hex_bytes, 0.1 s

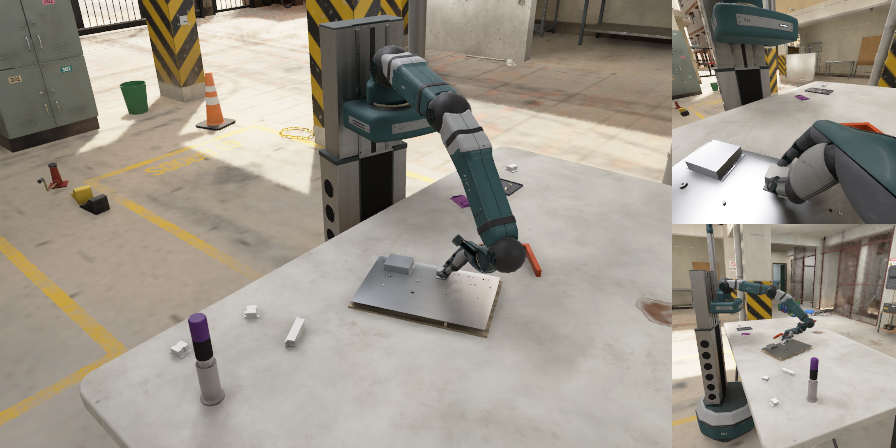R 237 775 1172, -61 74 28, 40 -1 92, 5, tips 16 32 124, 15 61 126, 6 44 64. Base. Camera 815, -2 48 88, 100 4 0

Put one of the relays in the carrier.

80D80D800800800800FFF800800800800800800800800800800800800
